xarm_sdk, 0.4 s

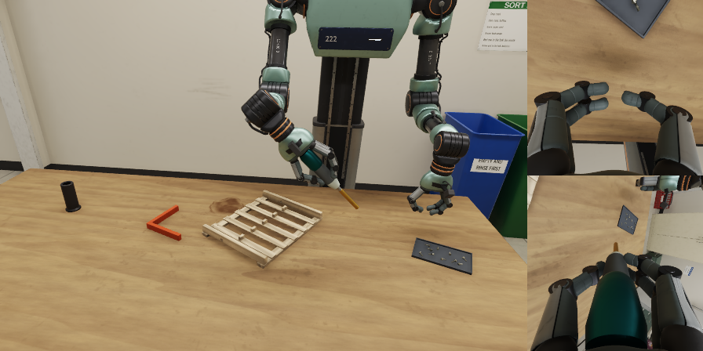R 534 -77 245, 0 71 -71, -6 71 71, 21, tips 0 -20 145, 12 19 146, -12 18 146. L 349 251 57, -8 -7 -99, 12 -99 6, 16, tips 0 17 130, 12 -16 131, -12 -16 130. Base. Camera 1306 -138 605, -90 -11 -43, -13 99 1
right.set_servo_cartesian([533.6, -77.3, 244.8, 135.0, 2.2, -177.7])
right.set_gripper_position(142)
right.move_thumb(0.0, -19.8, 144.8)
right.move_index(11.5, 19.3, 145.9)
right.move_middle(-11.5, 17.5, 145.6)
left.set_servo_cartesian([348.8, 251.2, 56.6, 176.6, 5.0, 6.6])
left.set_gripper_position(107)
left.move_thumb(0.0, 17.1, 129.6)
left.move_index(11.5, -16.0, 130.7)
left.move_middle(-11.5, -15.9, 130.5)
base.move(0.0, 0.0, 0.0)

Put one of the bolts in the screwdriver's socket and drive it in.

right.set_servo_cartesian([533.6, -78.9, 245.4, 134.9, 2.2, -177.7])
right.set_gripper_position(44)
right.move_thumb(0.0, 1.8, 135.2)
right.move_index(11.5, 2.2, 139.5)
right.move_middle(-11.5, 1.7, 139.3)
left.set_servo_cartesian([348.8, 250.1, 57.0, 176.7, 5.0, 6.6])
left.set_gripper_position(110)
left.move_thumb(0.0, 17.4, 129.6)
left.move_index(11.5, -15.8, 130.8)
left.move_middle(-11.5, -16.0, 130.4)
